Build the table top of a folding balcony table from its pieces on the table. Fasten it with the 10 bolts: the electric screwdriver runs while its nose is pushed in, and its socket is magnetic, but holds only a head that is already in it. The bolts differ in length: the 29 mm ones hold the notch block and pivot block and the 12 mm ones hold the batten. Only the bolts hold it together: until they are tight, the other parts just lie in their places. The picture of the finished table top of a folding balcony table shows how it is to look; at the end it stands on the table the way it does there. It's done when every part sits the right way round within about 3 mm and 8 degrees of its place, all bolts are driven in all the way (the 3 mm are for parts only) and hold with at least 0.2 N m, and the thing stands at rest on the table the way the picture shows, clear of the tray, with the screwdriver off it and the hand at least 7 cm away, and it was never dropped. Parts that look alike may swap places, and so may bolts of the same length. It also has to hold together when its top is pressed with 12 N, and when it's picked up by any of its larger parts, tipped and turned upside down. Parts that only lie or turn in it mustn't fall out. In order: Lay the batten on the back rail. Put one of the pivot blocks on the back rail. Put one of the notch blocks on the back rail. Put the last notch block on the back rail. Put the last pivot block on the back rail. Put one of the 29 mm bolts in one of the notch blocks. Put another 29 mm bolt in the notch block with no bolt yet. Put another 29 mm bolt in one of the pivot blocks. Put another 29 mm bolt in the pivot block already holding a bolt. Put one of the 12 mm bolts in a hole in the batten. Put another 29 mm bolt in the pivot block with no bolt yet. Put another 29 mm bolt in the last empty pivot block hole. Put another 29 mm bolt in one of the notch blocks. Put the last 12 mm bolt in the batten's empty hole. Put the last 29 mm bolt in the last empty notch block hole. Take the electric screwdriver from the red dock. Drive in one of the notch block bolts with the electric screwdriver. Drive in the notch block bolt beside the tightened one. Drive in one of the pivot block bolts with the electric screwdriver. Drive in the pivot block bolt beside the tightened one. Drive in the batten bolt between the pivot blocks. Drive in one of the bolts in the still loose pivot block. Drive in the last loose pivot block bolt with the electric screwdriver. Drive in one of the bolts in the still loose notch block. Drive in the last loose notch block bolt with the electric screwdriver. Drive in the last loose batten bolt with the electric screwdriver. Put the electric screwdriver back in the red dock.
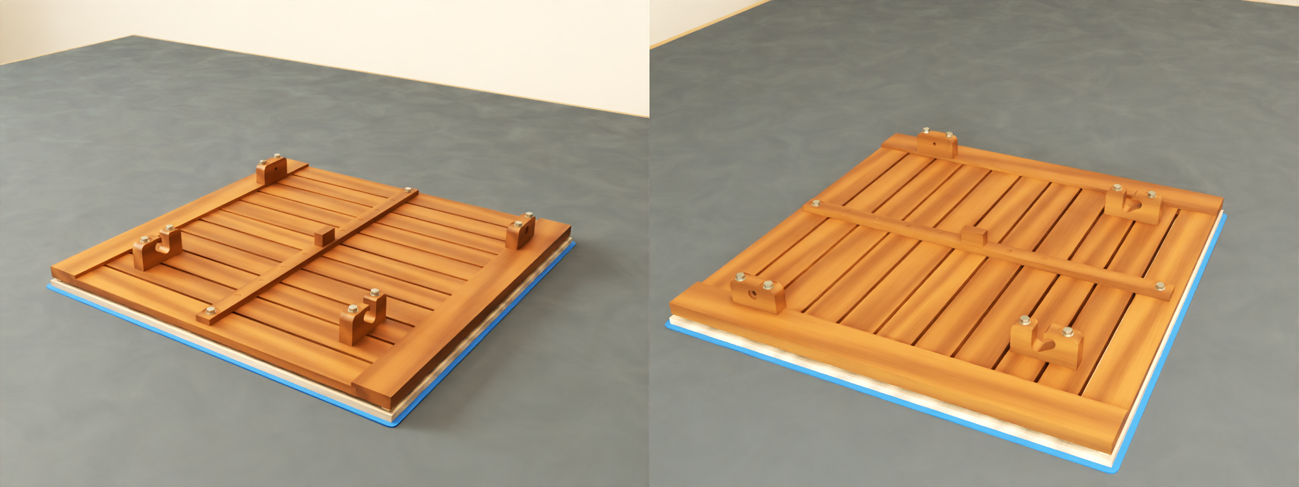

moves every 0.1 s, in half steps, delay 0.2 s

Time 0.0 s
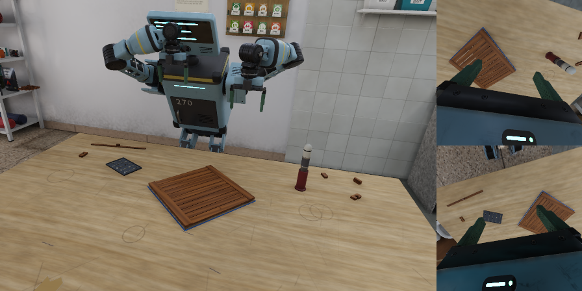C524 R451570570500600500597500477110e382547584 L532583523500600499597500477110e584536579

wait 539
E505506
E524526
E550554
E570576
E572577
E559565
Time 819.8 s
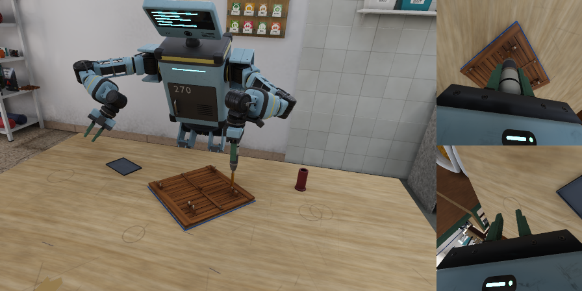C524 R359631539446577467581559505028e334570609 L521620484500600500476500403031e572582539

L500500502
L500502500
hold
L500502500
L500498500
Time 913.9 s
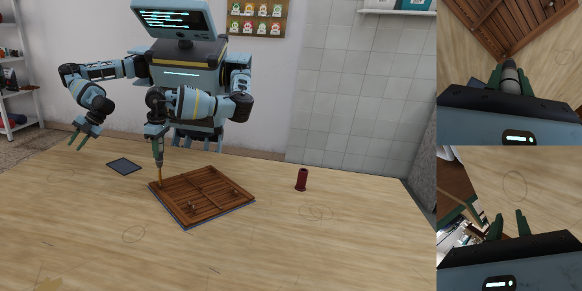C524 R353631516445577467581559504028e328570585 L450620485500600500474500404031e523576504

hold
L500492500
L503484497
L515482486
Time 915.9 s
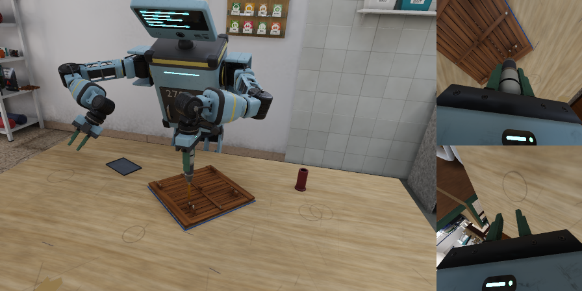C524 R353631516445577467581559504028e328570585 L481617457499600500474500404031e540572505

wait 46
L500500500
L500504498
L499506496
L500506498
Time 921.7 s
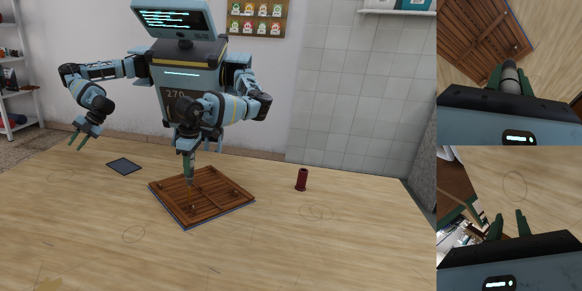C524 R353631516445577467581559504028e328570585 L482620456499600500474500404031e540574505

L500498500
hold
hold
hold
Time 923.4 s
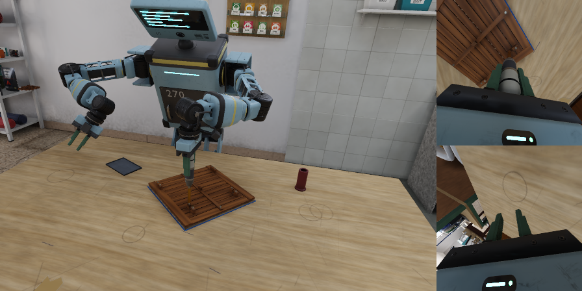C524 R353631516445577467581559504028e328570585 L482621456499600500474500404031e540574505

L500510500
L500512500
hold
hold
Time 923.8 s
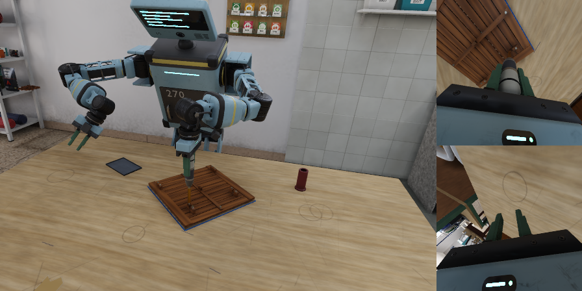C524 R353631516445577467581559504028e328570585 L482622456499600500474500404031e540574505

hold
L500512500
hold
L502512500
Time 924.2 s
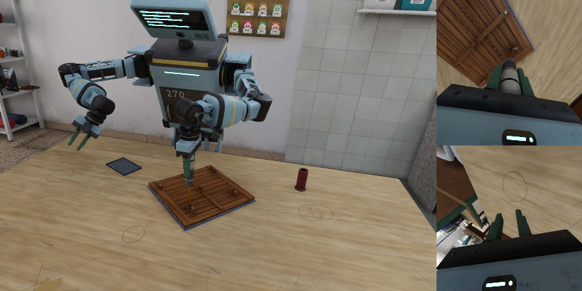C524 R353631516445577467581559504028e328570585 L482622456499600500474500404031e540575505

hold
hold
L500512500
hold
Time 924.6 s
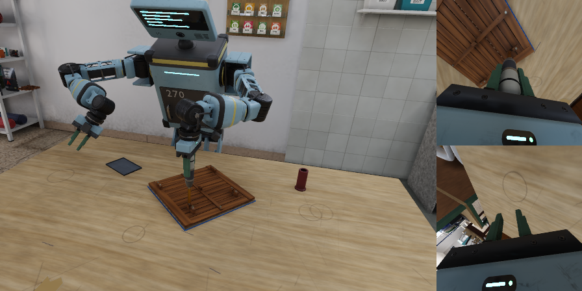C524 R353631516445577467581559504028e328570585 L482622456499600501474500404031e540575505

L500512502
hold
L502514500
hold
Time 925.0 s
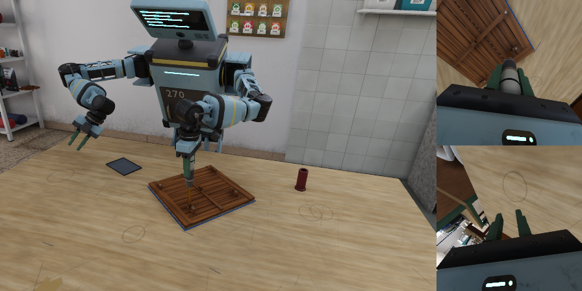C524 R353631516445577467581559504028e328570585 L482622456499600500474500404031e540575505

hold
hold
hold
hold
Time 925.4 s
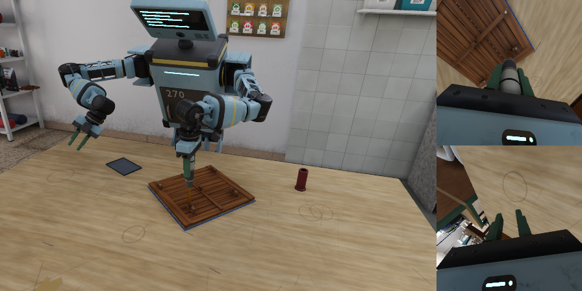C524 R353631516445577467581559504028e328570585 L482623456499600500474500404031e540575505

hold
L500514502
hold
hold
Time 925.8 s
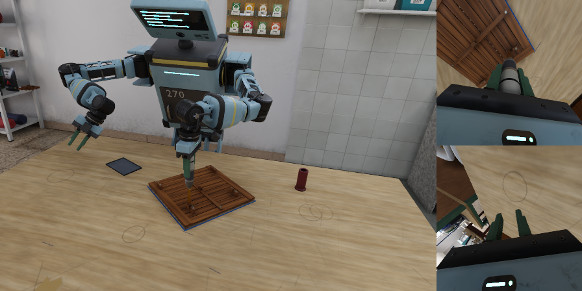C524 R353631516445577467581559504028e328570585 L482623456499600500474500404031e540575505

L502512500
hold
L502514500
hold
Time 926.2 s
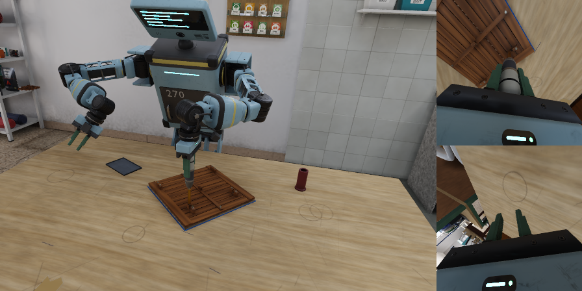C524 R353631516445577467581559504028e328570585 L482623456499600500474500404031e540575505

hold
hold
hold
L500514500
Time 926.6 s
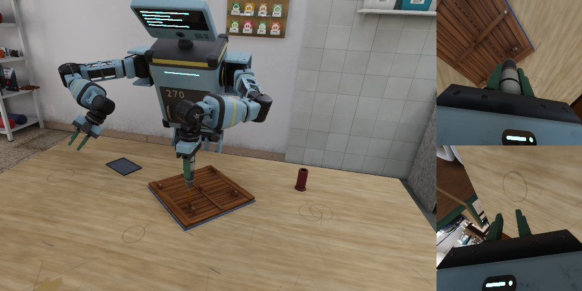C524 R353631516445577467581559504028e328570585 L482623456499600500474500404031e540575505

hold
hold
hold
hold
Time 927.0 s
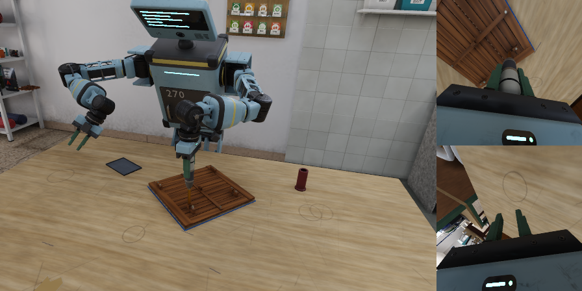C524 R353631516445577467581559504028e328570585 L482623456499600500474500404031e540575505

L502514501
hold
hold
hold
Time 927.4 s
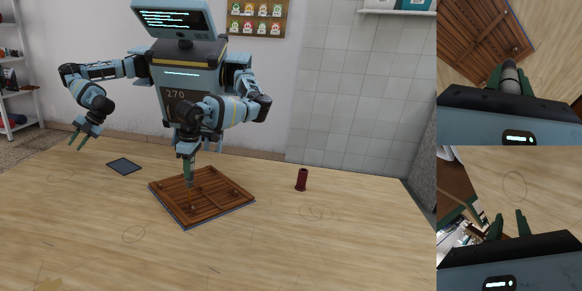C524 R353631516445577467581559504028e328570585 L482623456499600500474500403031e540575505

hold
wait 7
L502508500
L502490500
L500478500
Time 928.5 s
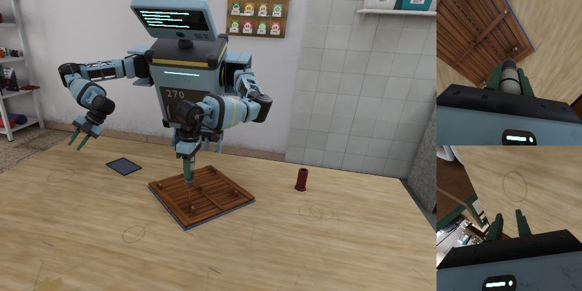C524 R353631516445577467581559504028e328570585 L482623456499600500474500404031e540575505

L500484500
hold
hold
hold
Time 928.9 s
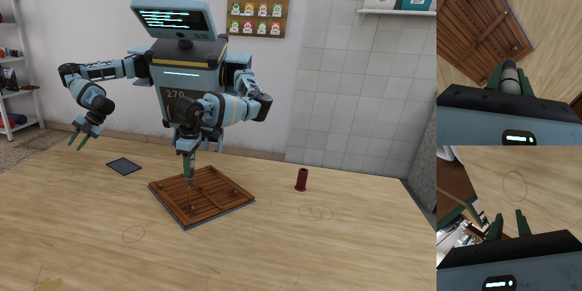C524 R353631516445577467581559504028e328570585 L482620456499600500474500404031e540574505

hold
L502492501
L502480501
L508478492
